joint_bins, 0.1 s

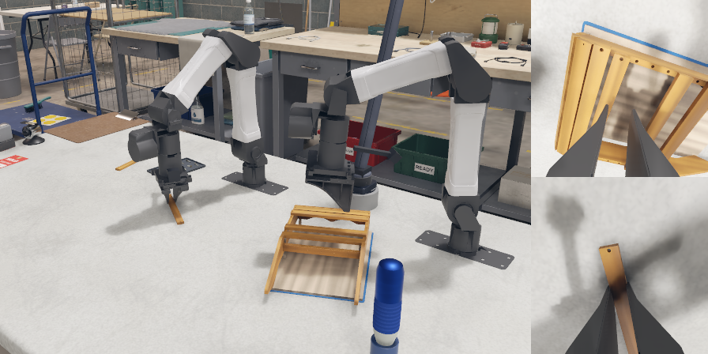R joints -10 3 126 51 90 -69, 296 -382 15, 0 0 -100, -85 52 0, 15. L joints 56 2 107 67 90 -1, 201 88 98, 4 -6 -100, 84 54 0, 23. Camera 1151 657 618, -71 -59 -38, -64 77 -2

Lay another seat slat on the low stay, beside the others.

133 126 121 135 128 129 18 114 134 123 129 128 138 79
